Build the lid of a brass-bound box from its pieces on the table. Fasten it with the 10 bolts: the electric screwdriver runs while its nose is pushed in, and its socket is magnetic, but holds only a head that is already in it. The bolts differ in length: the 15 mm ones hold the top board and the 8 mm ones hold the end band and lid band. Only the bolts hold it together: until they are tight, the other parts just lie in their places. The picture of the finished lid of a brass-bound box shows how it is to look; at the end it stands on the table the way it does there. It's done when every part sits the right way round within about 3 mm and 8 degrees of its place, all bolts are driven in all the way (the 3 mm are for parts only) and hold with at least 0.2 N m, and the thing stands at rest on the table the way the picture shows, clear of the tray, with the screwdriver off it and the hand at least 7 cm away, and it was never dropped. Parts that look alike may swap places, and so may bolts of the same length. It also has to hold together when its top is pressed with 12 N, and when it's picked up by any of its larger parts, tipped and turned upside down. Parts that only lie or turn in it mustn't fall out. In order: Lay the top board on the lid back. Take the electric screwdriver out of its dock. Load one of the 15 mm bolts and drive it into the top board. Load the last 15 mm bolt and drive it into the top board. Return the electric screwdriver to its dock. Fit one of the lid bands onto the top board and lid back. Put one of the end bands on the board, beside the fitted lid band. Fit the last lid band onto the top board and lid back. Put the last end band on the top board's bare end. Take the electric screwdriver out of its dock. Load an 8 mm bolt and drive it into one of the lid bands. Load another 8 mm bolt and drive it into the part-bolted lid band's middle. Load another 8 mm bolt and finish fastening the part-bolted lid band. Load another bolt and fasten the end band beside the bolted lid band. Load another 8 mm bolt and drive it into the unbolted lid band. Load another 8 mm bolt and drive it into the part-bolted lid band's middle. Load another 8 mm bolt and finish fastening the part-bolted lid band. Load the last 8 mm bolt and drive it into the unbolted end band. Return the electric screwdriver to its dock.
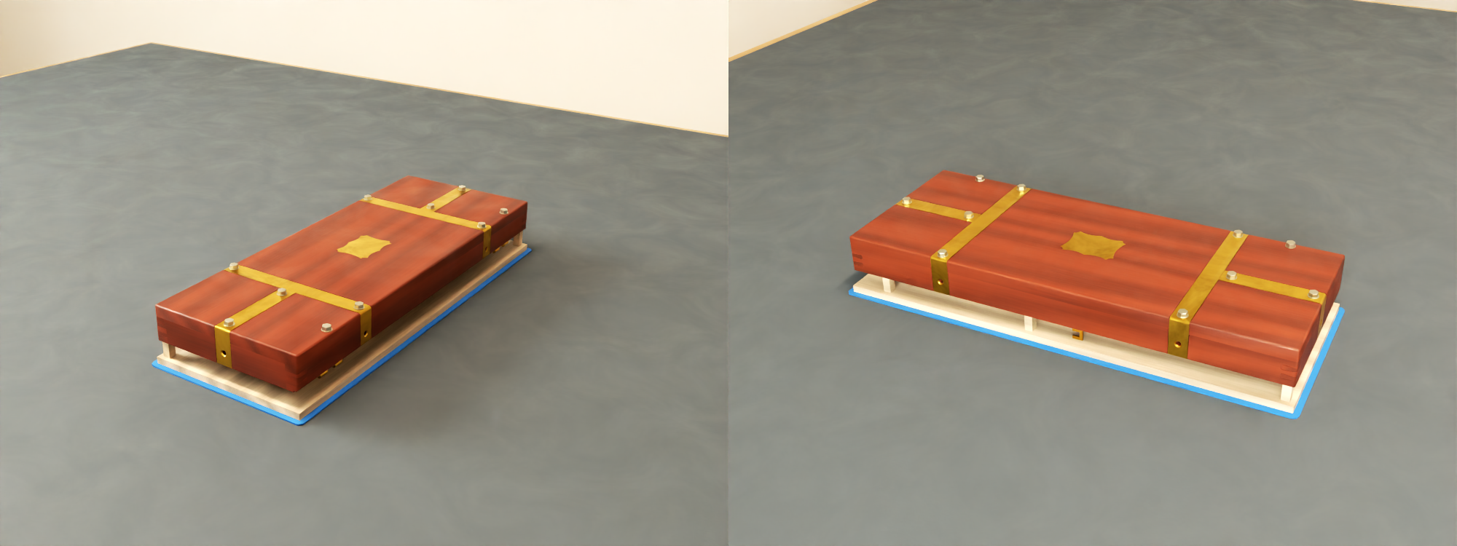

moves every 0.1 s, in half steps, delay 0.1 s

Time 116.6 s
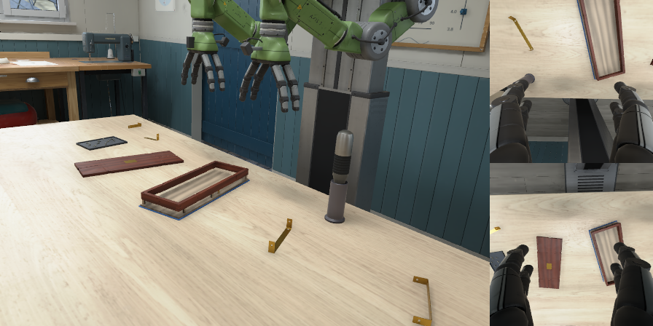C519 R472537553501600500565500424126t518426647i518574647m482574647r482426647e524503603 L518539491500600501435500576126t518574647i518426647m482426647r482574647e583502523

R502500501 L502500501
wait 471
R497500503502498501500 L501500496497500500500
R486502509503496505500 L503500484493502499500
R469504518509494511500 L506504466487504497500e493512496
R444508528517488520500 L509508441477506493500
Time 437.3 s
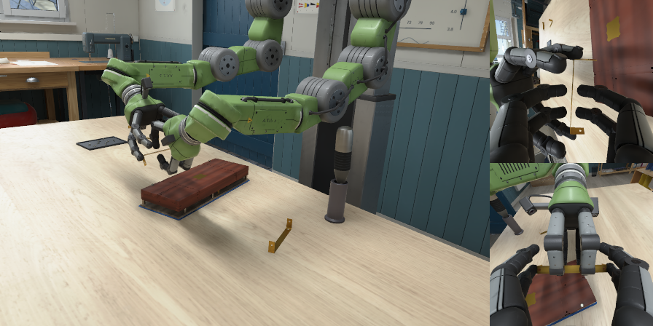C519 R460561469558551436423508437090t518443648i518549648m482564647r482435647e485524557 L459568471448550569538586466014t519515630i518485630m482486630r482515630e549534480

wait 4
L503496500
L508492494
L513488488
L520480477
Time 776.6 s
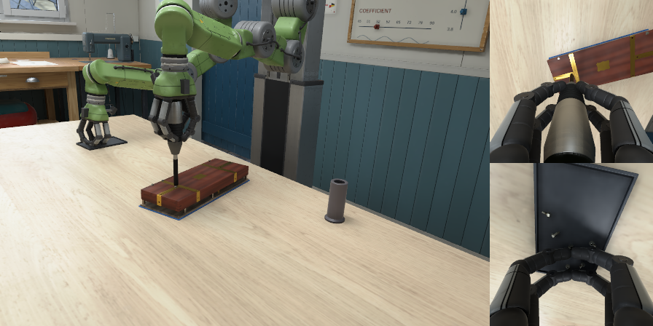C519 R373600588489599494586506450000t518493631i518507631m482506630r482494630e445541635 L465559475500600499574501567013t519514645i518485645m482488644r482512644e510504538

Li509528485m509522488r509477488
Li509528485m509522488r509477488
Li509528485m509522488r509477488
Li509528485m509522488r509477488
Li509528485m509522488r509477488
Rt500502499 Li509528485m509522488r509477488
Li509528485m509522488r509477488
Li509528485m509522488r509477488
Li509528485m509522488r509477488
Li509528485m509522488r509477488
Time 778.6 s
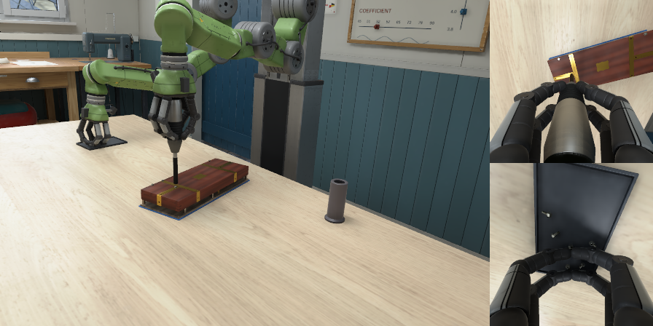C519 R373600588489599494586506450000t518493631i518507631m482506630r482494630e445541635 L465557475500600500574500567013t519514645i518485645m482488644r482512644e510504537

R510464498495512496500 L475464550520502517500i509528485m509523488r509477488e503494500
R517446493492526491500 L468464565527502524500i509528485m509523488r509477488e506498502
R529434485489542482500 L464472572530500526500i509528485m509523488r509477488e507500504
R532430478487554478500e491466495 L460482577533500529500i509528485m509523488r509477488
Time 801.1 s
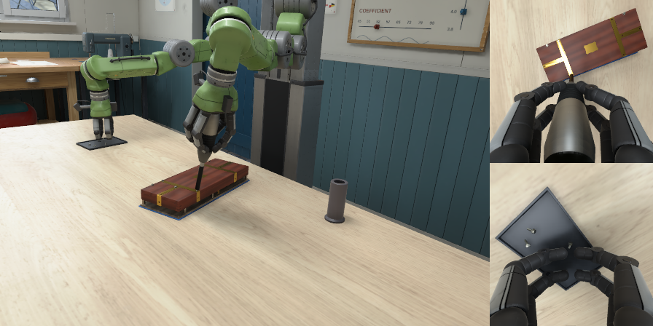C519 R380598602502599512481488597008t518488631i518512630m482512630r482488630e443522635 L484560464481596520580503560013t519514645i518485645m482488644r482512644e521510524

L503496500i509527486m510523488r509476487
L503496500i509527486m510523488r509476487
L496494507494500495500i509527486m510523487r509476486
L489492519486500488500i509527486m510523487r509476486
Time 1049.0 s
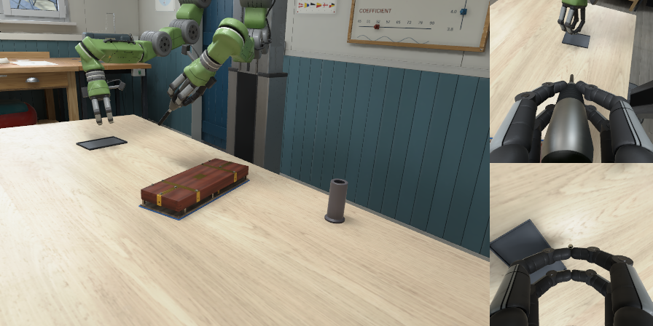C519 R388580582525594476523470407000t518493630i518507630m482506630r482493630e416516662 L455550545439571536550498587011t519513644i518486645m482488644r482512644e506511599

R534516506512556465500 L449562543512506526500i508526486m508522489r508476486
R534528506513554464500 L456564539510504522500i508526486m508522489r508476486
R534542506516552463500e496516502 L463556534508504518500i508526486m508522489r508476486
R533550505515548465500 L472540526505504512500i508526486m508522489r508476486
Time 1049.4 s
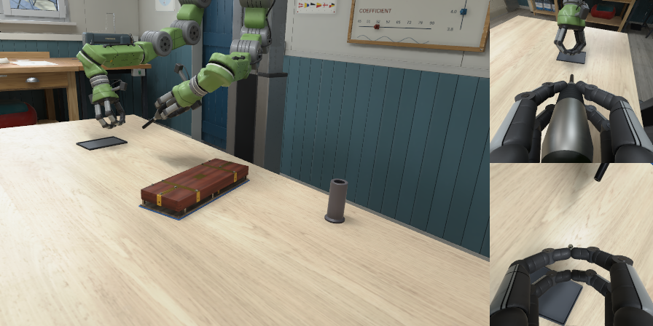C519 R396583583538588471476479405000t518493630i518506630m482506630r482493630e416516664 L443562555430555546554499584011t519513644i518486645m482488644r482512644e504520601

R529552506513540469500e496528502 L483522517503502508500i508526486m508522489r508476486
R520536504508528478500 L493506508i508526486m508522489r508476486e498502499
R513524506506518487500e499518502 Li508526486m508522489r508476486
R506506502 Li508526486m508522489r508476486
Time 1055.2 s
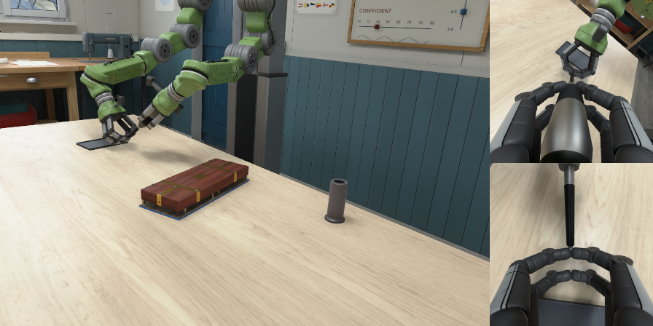C519 R403595583548581466443500418000t518493630i518506630m482506630r482493630e416522664 L427571567435563542525465591011t519513644i518486645m482488644r482512644e500523610

L500498503507492495500i508526486m508522489r508476486
L499498504505494497500i508526486m508522489r508476486
Li508526486m508522489r508476486
L500498503493506505500i508526486m508522489r508476486
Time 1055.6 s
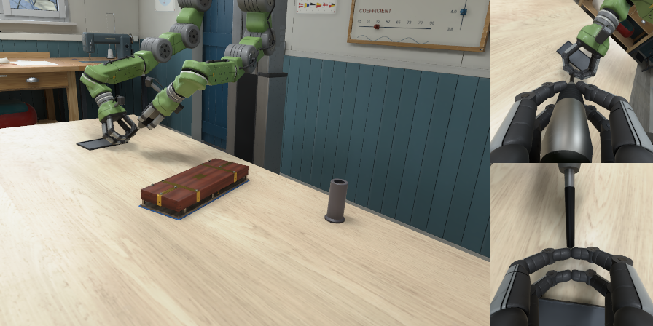C519 R403595583548581466443500418000t518493630i518506631m482506630r482493630e416522664 L427571567435564542520462590011t519513644i518486645m482488644r482511644e500523611

L500498503485516511500i508526486m508522489r508476486
L500498503485516511500i508526486m508522490r508476487
L502498504489510506500i508526486m508522490r508476487
L502496504500498500500i508526486m508522489r508476486
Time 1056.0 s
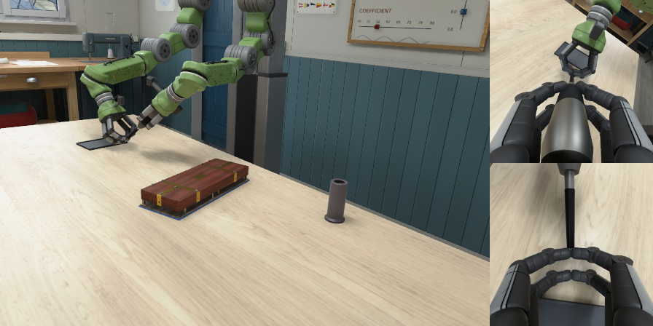C519 R403595583548581466443500418000t518493630i518506630m482506630r482493630e416522664 L427571567435563542531471591011t519513644i518486645m482488644r482511644e500524610

R503500503 L499498504509490492500i508526486m508522489r508476486
L499498504509490492500i508526486m508522489r508476486
Li508526486m508522489r508476486
Li508526486m508522489r508476486
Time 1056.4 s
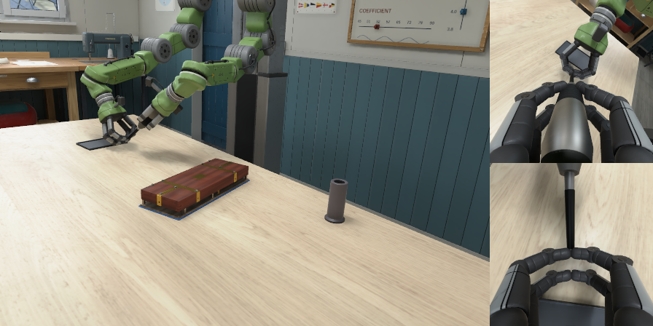C519 R403595583548581466443500418000t518493630i518506631m482506630r482493630e416522664 L427571568435564542525466591011t519513644i518486645m482488644r482511644e500523611

Li508526486m508522489r508476486
L503494500i508526486m508522489r508476486
L506492500i508526486m508522489r508476486
R500498503500502500500 L508490497i508526486m508522489r508476486
L512486495i508526486m508522489r508476486
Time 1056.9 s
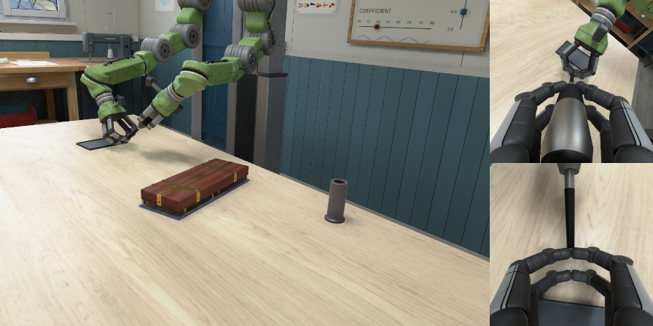C519 R403595583548581466443500418000t518493630i518506630m482506630r482493630e416522664 L427571567435564542525466591011t519513644i518486645m482488644r482511644e500523611

R499496504 L514482493i508526486m508522489r508476486
R500498503r500503499 L514482493i508526486m508522489r508476486
L511486496i508526486m508522489r508476486
L507490498i508526486m508522489r508476486
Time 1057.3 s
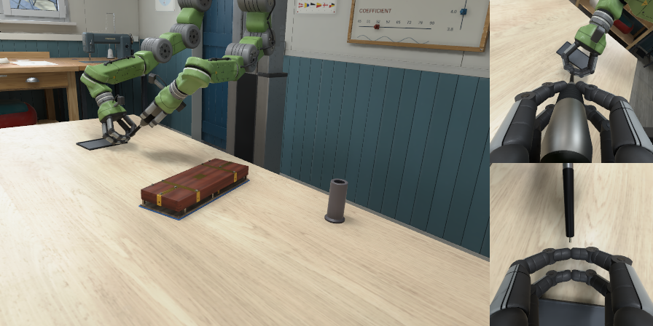C519 R403595583548581466442500418000t518494630i518505630m482506630r482493630e416522665 L430568565435564542525466591011t519513644i518486645m482488644r482511644e501522610

L504494501i508526486m508522489r508476486
Li508526486m508522489r508476486
Li508526486m508522489r508476486
Li508526486m508522489r508476486
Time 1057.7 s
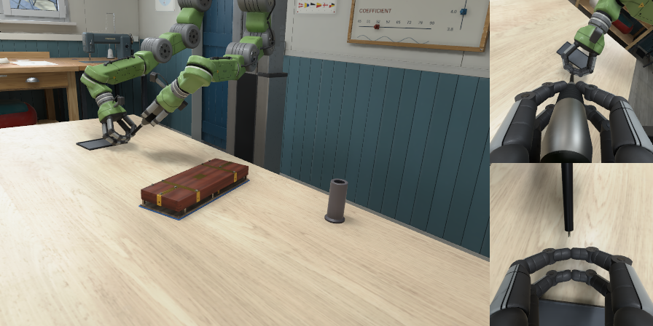C519 R403595583548581466442500418000t518494630i518505630m482506630r482493630e416522664 L431568565435564542525466591011t519513644i518486645m482488644r482511644e501521610

L502496501i508526486m508522489r508476486
Li508526486m508522489r508476486
Li508526486m508522489r508476486
L500496503500500500500i508526486m508522489r508476486
Li508526486m508522489r508476486
Li508526486m508522489r508476486
Li508526486m508522489r508476486
Li508526486m508522489r508476486
Li508526486m508522489r508476486
Li508526486m508522489r508476486
Li508526486m508522489r508476486
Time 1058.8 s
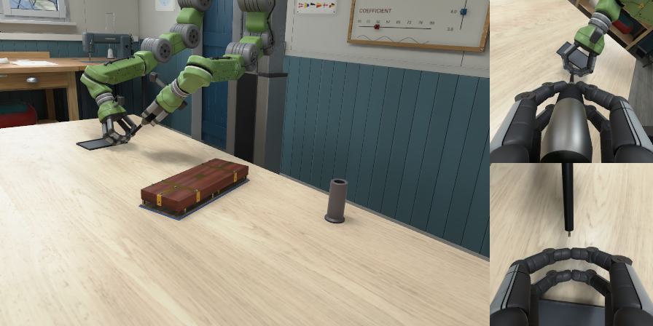C519 R403595583548581466442500418000t518494630i518505630m482506630r482493630e416522664 L431567565435563542525466591011t519513644i518486645m482488644r482511644e501521610

Li508526486m508522489r508476486
Li508526486m508522489r508476486
Li508526486m508522489r508476486
Li508526486m508522489r508476486
Li508526486m508522489r508476486
Li508526486m508522489r508476486
Li508526486m508522489r508476486
Li508526486m508522489r508476486
Li508526486m508522489r508476486
Li508526486m508522489r508476486
Li508526486m508522489r508476486
Li508526486m508522489r508476486
Li508526486m508522489r508476486
Li508526486m508522489r508476486
Li508526486m508522489r508476486
Li508526486m508522489r508476486
Li508526486m508522489r508476486
Li508526486m508522489r508476486
Li508526486m508522489r508476487
Li508526486m508522489r508476487
Li508526486m508522489r508476486
Li508526486m508522489r507476486
Li508526486m508522489r507476486
Li508526486m508522489r507476487
Li508526486m508522489r507476487
Li508526486m508522489r507476487
Li508526486m508522489r507476486
L503496503i508526486m508522489r507476486
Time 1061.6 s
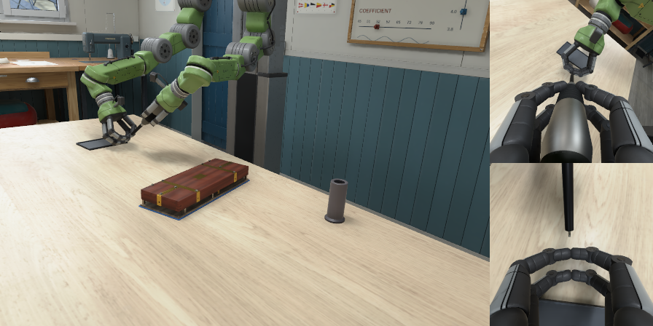C519 R403595583548581466442500418000t518494630i518505630m482506630r482493630e416522664 L431567565435563542525466591011t519513644i518486645m482488644r482511644e501521610

L511494502498500499500i508526486m508522489r507476487
L524492503497500497500i508526486m508522489r507476487
L544490504497500495500i508526486m508522489r507476487
L565486504494500492500i508526486m508522489r507476487e519500521
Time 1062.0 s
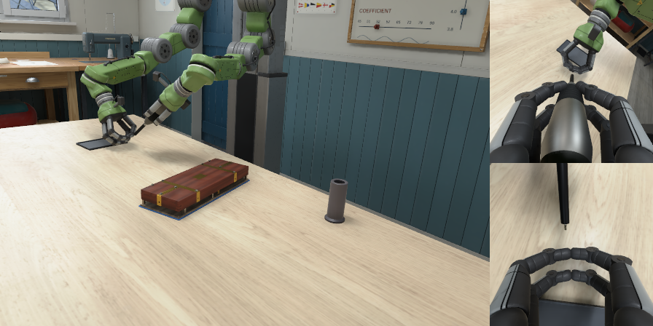C519 R403595583548581466442500418000t518494630i518505630m482506630r482493630e416522664 L434567565436565541524466591011t519513644i518486645m482488644r482511644e502521611

L581484504491500489500i508526486m508522489r507476487e522506527
L591486502489500488500i508526486m508522489r507476486e522508527
L593484493489500485500i508526486m508522489r507476486
L589480482489500485500i508526486m508522489r507476487e515496505
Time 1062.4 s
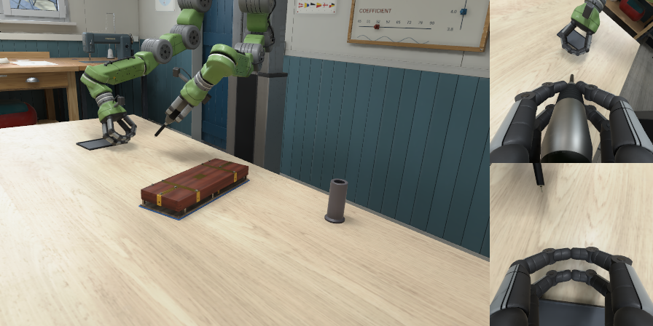C519 R403595583548581466442500418000t518494630i518505630m482506630r482493630e416523665 L452565564441572535521471593011t519513644i518486645m482488644r482511644e507522616

Re495492496 L585478473488498484500i508526486m508522489r507476487
L581478467486498483500i508526486m508522489r507476487
L581476462486500483500i507526486m508522489r507476486e509482481
L581478462487500481500i507526486m508522489r507476486
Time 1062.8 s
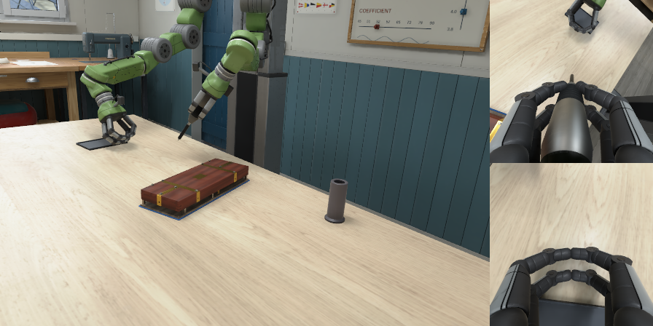C519 R403595583548581466442500418000t518494630i518505630m482506630r482493630e416522664 L471561558449582527517479596011t519513644i518486645m482488644r482511644e510519617

L578476456486500483500i507526486m508522489r507476486
L575474454486500483500i507526486m508522489r507476487
L571476445486498483500i507526486m508522489r507476487
L566478436488498484500i507526486m508522489r507476487
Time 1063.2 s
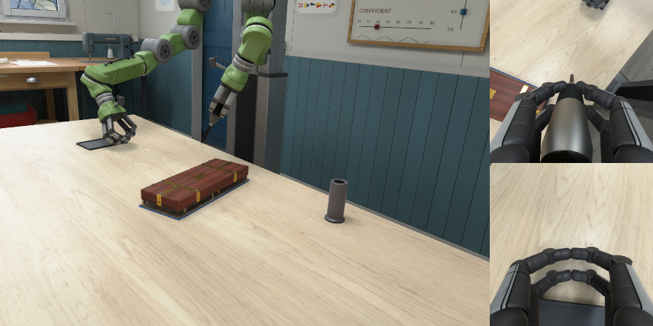C519 R403595583548581466442500418000t518494630i518505630m482506630r482493630e416523664 L487556547460590519514486598011t519513644i518486645m482488644r482511644e512515612

L560480430488500484500i507526486m508522489r507476486
L557480425488500487500i507526486m508522489r507476486
L549488434489498488500i507526486m508522489r507476486
L539498449492498491500i507526486m508522489r507476487e508496460
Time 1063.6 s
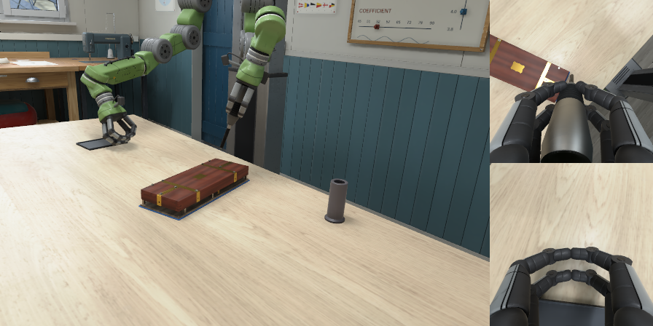C519 R403595583548581466442500418000t518494630i518505630m482506630r482493630e416523665 L500554531469594511513492599011t519513644i518486645m482488644r482511644e514512600

L523508470494500495500i507526486m508522489r507476487
L512516486494500498500i507526486m508522489r507476486e502508491
L507516498i507526486m508522489r507476486
L503510503i507526486m508522489r507476486
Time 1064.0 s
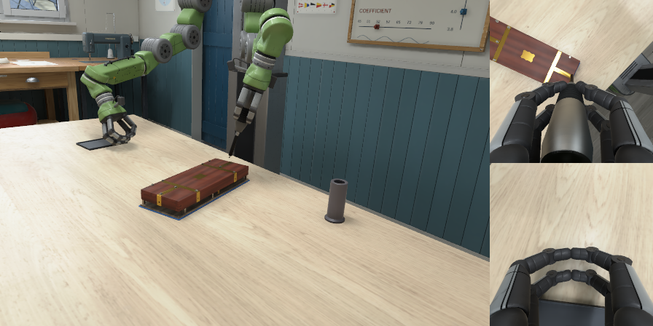C519 R403595583548581466442500418000t518494630i518505630m482506630r482493630e416523665 L505557525471595508512495599011t519513645i518486645m482488644r482511644e515513595

L502504504498500499500i507526486m508522489r507476487
Li507526486m508522489r507476487
Li507526486m508522489r507476487
Li507526486m508522489r507476486
Li507526486m507522489r507476486
